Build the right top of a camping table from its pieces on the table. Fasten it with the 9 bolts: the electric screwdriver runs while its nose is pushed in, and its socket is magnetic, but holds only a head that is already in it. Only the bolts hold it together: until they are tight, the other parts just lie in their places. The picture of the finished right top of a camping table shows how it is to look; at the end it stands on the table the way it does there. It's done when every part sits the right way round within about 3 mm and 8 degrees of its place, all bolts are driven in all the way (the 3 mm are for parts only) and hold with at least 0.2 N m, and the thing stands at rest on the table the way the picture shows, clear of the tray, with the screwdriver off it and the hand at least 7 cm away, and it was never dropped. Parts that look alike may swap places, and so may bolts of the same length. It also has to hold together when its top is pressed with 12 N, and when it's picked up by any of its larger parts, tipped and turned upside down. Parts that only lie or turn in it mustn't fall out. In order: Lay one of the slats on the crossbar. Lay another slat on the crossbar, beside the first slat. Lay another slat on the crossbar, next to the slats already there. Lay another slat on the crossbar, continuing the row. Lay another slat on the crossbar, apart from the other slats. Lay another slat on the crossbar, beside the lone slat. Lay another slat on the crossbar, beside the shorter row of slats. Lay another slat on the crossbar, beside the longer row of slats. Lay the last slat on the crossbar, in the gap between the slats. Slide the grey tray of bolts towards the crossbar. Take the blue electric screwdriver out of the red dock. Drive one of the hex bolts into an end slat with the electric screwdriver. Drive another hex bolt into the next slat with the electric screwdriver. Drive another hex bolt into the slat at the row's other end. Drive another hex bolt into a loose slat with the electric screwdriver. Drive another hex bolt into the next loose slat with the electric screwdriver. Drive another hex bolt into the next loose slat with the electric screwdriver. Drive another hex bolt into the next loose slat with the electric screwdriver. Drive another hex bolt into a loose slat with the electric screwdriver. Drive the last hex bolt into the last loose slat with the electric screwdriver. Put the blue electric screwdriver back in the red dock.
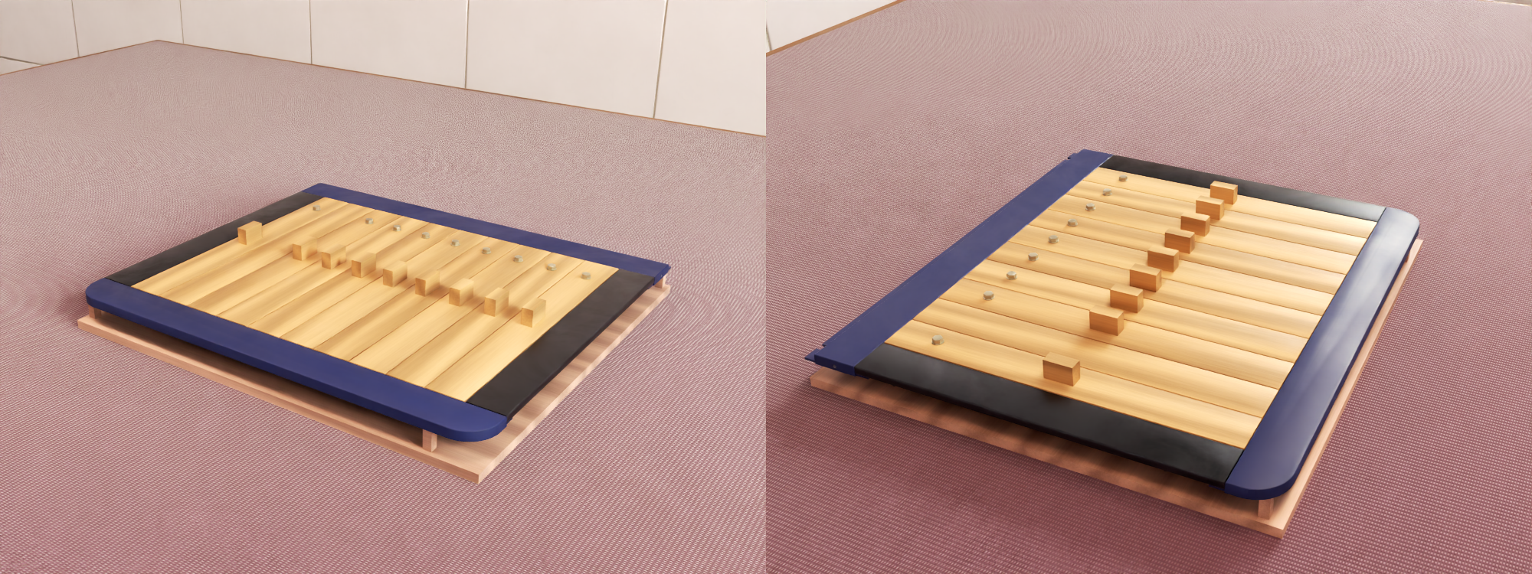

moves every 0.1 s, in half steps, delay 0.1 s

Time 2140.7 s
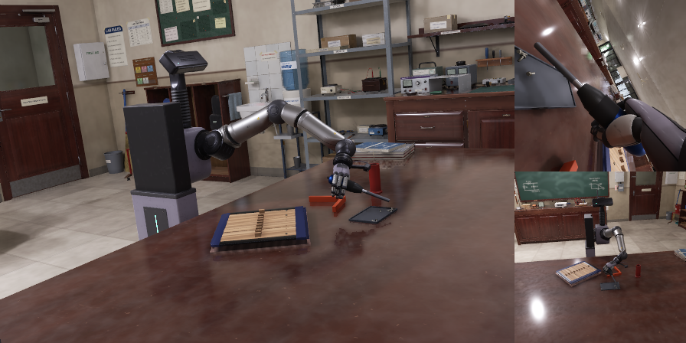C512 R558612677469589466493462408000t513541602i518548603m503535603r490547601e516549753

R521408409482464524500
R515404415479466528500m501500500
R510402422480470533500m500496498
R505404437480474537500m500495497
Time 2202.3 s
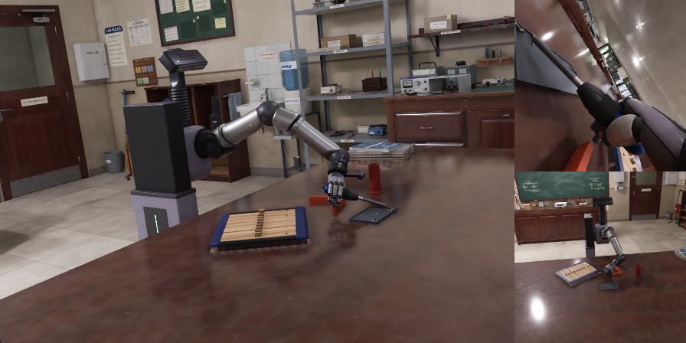C512 R553621681472590465491462408000t512546599i518542600m504531600r491539596e507548738

hold
Rr500499500
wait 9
Rr500499500
hold
hold
hold
hold
Rr501499499
hold
hold
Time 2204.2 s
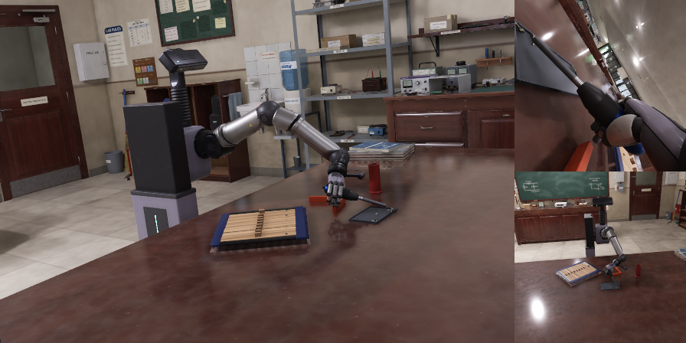C512 R553621681472590465491462408000t512546599i518542600m504531600r490538596e507548738

hold
hold
hold
hold
hold
hold
hold
Rr500501500
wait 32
Rt513521486i499488493
hold
hold
hold
hold
hold
hold
hold
hold
hold
hold
hold
hold
hold
R503500501
R507504496498498497500
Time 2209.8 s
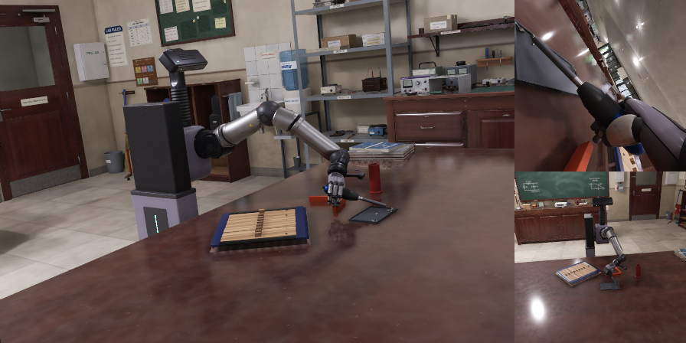C512 R553621681472590465491462408000t512546599i518542600m504531600r491539596e507548738

R510510494r499501501
R511512496500496496500
R510510497
R507508500
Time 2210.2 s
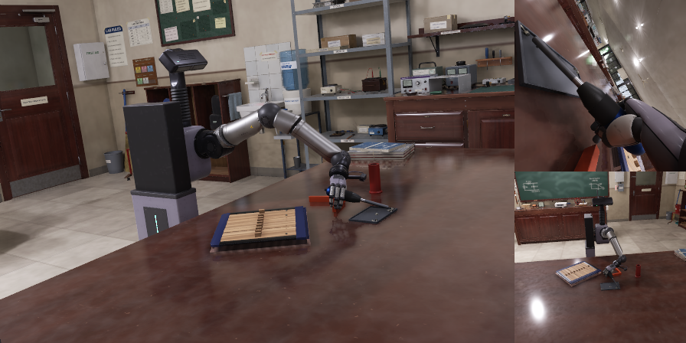C512 R555623680474590465492461408000t512546599i518542600m504531600r490540597e508550738

hold
R501500502r500499500
Ri499489494
hold
Rt512521487
hold
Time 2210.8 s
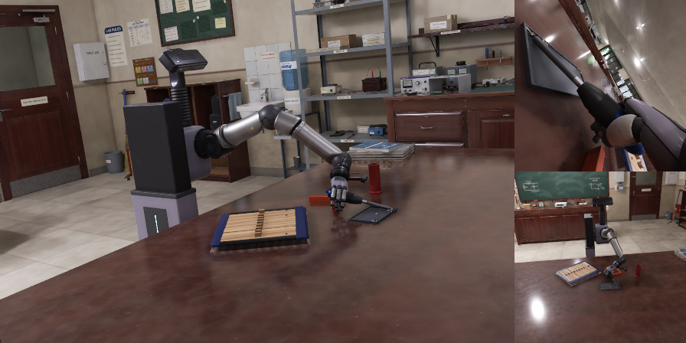C512 R556624680475590465492462408000t512546599i518542600m504531600r491539597e508551737

Rr501499500
hold
hold
Rr500499499
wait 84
R499496503
hold
R500496504
R500498504e506504506
R500498504
hold
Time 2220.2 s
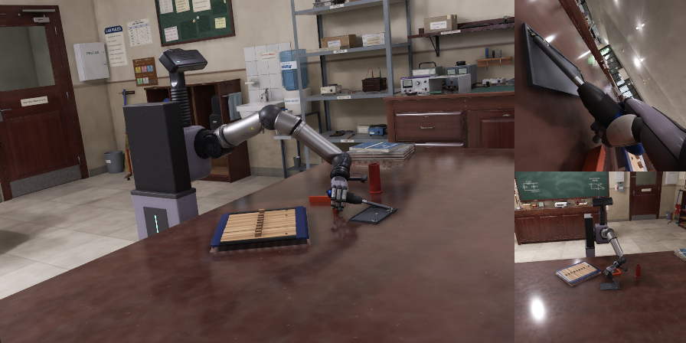C512 R556625680475590465492462408000t512546599i518542600m504531600r491538596e508551737

R499498503
hold
hold
hold
Ri499490495
hold
hold
hold
hold
hold
hold
hold
hold
hold
hold
Rm500499500
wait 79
R501496502
hold
R503496501
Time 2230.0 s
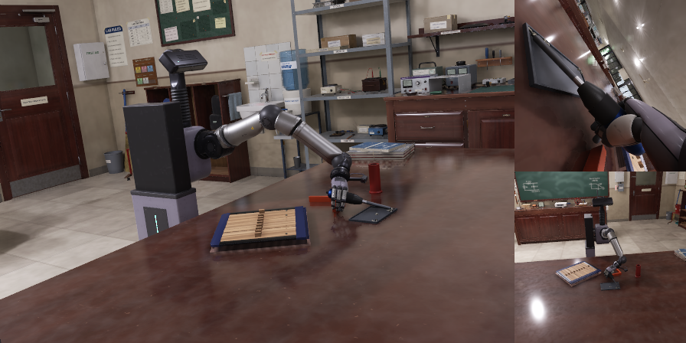C512 R556625680475590465492462408000t512546599i518542600m504531600r491538596e509551738

hold
R501496502
hold
hold
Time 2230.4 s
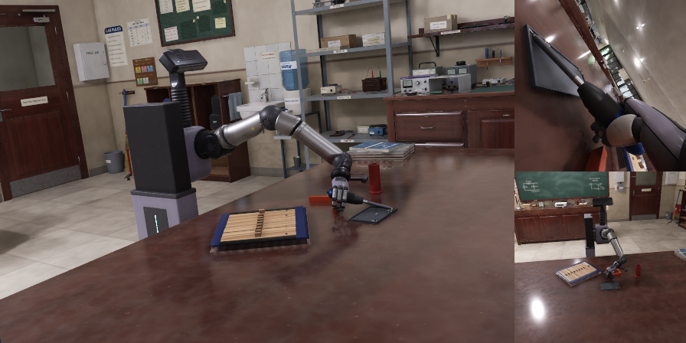C512 R557625680475590465492462408000t512546599i518542600m504531600r491538596e509552738

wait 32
Ri499491496
hold
hold
Ri499490495
hold
Rm500500501
Rt514521486i500489494
Rm500501502
Ri500489495
Rt512520487i498492497m500499500
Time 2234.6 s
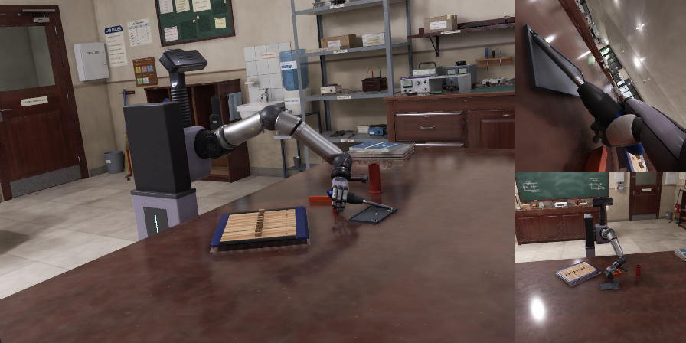C512 R557625680475590465492462408000t513546599i519542600m504532601r491538596e509552738

Rm500497498
Ri499490495
Rm500499500
Rt513521487i500489494m500500501
Ri501488494m500501502
hold
Ri500489495m500501502
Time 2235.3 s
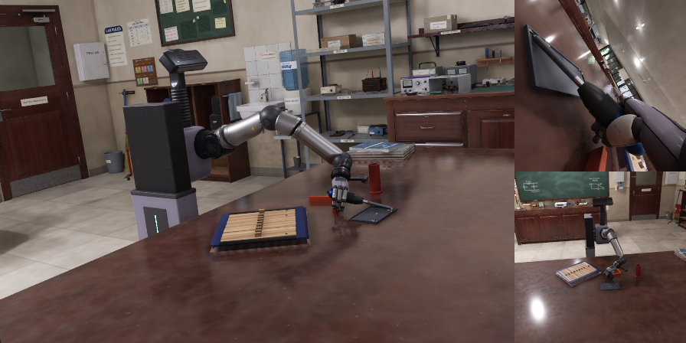C512 R557625680475590465492462408000t511546599i517542601m504531600r491538596e509552738

Rt514521486i500489494m500503502
Rm500502502
Ri499490495m500500501
Rt511520488i498493497m500497499
Ri497495498m500495497
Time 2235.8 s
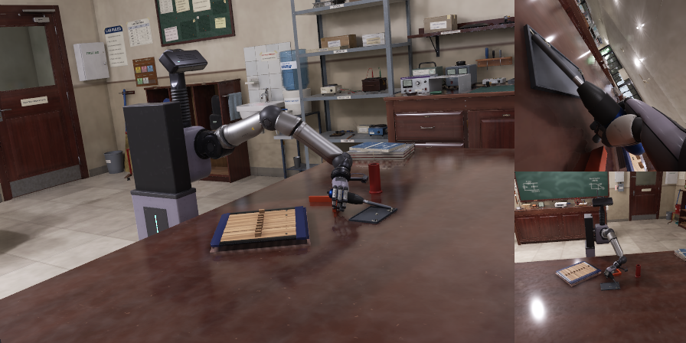C512 R557625680475590465492462408000t514546599i520542600m504532601r491538596e509552738

Rt509519489i496497499m500495497
Rt511519488i498491496m500497498
Ri499490495m500498499
hold
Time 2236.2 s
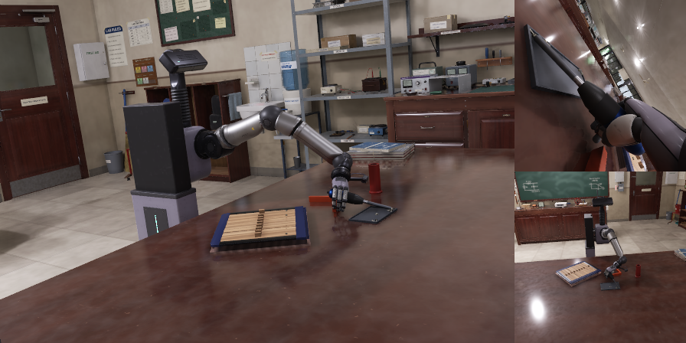C512 R557625680475590465492462408000t513547599i518544601m504532601r491538596e509552738

Ri498491496
Ri496495498m500497498
Rt509518489m500496498
Ri498491496
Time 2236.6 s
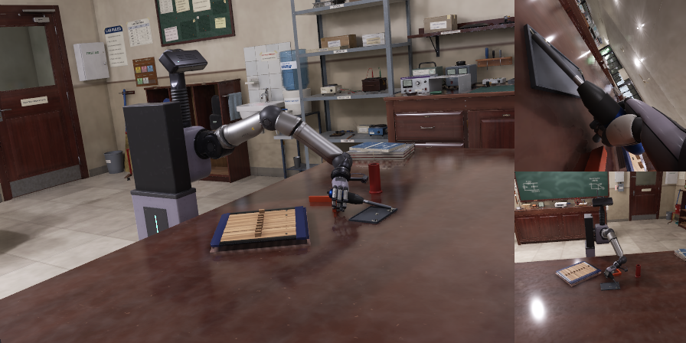C512 R557625680475590465492462408000t514547599i519543601m504533601r491538596e509552738

Ri498489495m500497499
hold
hold
Rt513519488i500487494m500500501
